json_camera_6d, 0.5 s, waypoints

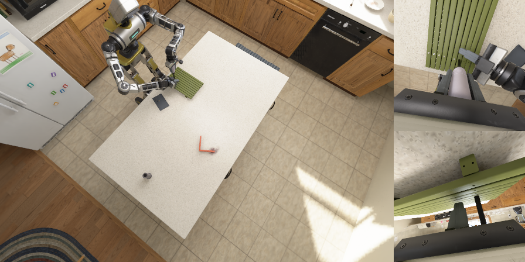R -179 -464 1511, 56 -37 74, -70 -69 19, 0. L -204 -526 1403, -3 30 95, -57 78 -27, 34. Base. Camera 1364, 4 -30 -95
{"right": {"position": [-0.179, -0.464, 1.511], "rotation": [-0.441, 0.622, 0.647, -0.698, -0.691, 0.188], "gripper": 0.000}, "left": {"position": [-0.204, -0.526, 1.403], "rotation": [0.819, 0.554, -0.145, -0.572, 0.776, -0.265], "gripper": 0.034}, "base": [0.000, 0.000, 0.000]}

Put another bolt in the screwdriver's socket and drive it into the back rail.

{"right": {"position": [-0.179, -0.464, 1.512], "rotation": [-0.442, 0.621, 0.647, -0.698, -0.691, 0.186], "gripper": 0.000}, "left": {"position": [-0.204, -0.525, 1.407], "rotation": [0.812, 0.564, -0.148, -0.582, 0.769, -0.264], "gripper": 0.024}, "base": [0.000, 0.000, 0.000]}
